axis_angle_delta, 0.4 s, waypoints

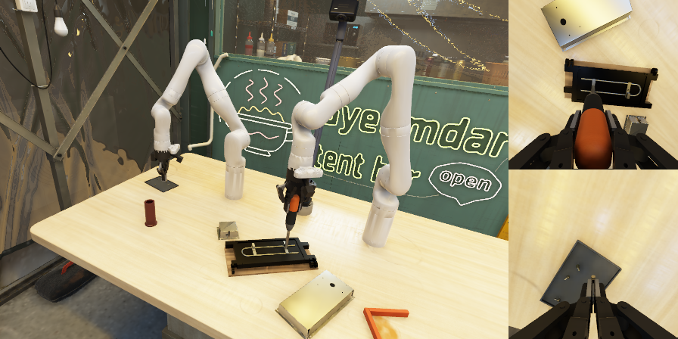R 182 -656 823, 0 0 -100, 92 40 0, 2. L 340 43 977, 1 -1 -100, 68 -74 1, 35. Camera 1173 251 1484, -83 -36 -42, -43 90 8

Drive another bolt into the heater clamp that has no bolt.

right position: 0.0 -0.1 0.0; rotation: 0.87 0.49 -0.07 0.3; gripper: 0.0
left position: -0.2 0.1 -0.9; rotation: 0.40 0.91 -0.13 0.7; gripper: 2.5
